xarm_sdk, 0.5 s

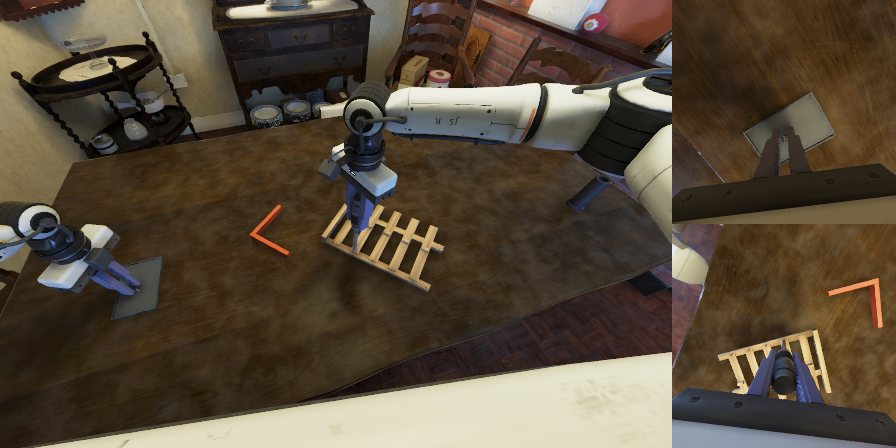R 493 -104 155, 0 -1 -100, 87 50 -1, 29. L 459 458 25, 0 0 -100, 97 -23 0, 13. Base. Head -7 53. Camera 144 -9 607, 60 -8 -80, -13 -99 0
right.set_servo_cartesian([493.1, -103.5, 155.3, -179.6, 0.2, 119.7])
right.set_gripper_position(192)
left.set_servo_cartesian([459.4, 457.9, 25.1, 180.0, 0.1, 76.8])
left.set_gripper_position(86)
base.move(0.0, 0.0, 0.0)
head.move(-7.3, 52.7)

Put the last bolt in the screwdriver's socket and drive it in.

right.set_servo_cartesian([493.0, -103.5, 156.1, -179.6, 0.1, 119.7])
right.set_gripper_position(0)
left.set_servo_cartesian([459.3, 457.6, 46.0, 180.0, 0.0, 76.7])
base.move(0.1, 0.0, 0.0)
